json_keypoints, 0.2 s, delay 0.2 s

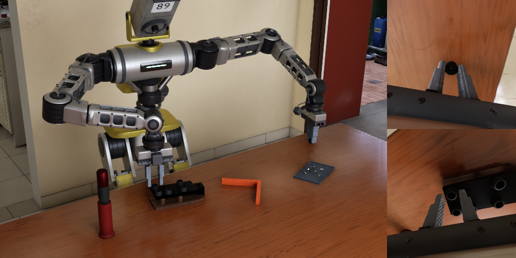R 407 -127 72, 0 0 -100, 10 99 0, 28. L 262 581 33, 0 0 -100, -99 10 0, 22. Base. Camera 1903 -668 916, -84 38 -39, 41 91 0
{"right": {"points": [406.3, -126.5, 191.9, 404.0, -150.9, 72.0, 409.0, -103.2, 71.8]}, "left": {"points": [262.2, 580.6, 153.5, 241.3, 583.1, 33.5, 283.2, 578.7, 33.5]}, "base": [0.0, 0.0, 0.000]}

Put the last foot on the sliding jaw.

{"right": {"points": [405.6, -121.9, 225.2, 400.2, -141.4, 102.9, 410.3, -80.5, 108.5]}, "left": {"points": [279.9, 554.1, 186.0, 260.0, 524.9, 69.7, 298.3, 525.3, 69.4]}}
